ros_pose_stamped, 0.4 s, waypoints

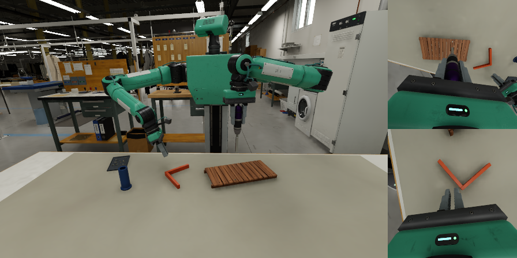R 534 -195 98, 1 39 -92, 97 21 10, 10. L 595 142 293, 0 0 -100, 28 -96 0, 29. Base. Camera 1316 118 515, -92 -20 -33, -19 98 -4
right_pose: {position: {x: 0.5336, y: -0.1955, z: 0.0985}, orientation: {x: -0.609, y: -0.769, z: -0.157, w: 0.119}}
right_gripper: {position: 0.0100}
left_pose: {position: {x: 0.5945, y: 0.1417, z: 0.2926}, orientation: {x: -0.990, y: -0.141, z: 0.000, w: 0.001}}
left_gripper: {position: 0.0294}
base: {forward: 0.0000, left: 0.0000, turn_left: 0.000}

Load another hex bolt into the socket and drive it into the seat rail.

right_pose: {position: {x: 0.5064, y: -0.2928, z: 0.0967}, orientation: {x: -0.601, y: -0.790, z: -0.100, w: 0.067}}
left_pose: {position: {x: 0.5943, y: 0.1418, z: 0.2928}, orientation: {x: -0.990, y: -0.141, z: 0.000, w: 0.001}}
left_gripper: {position: 0.0003}
base: {forward: 0.0000, left: 0.0001, turn_left: 0.000}
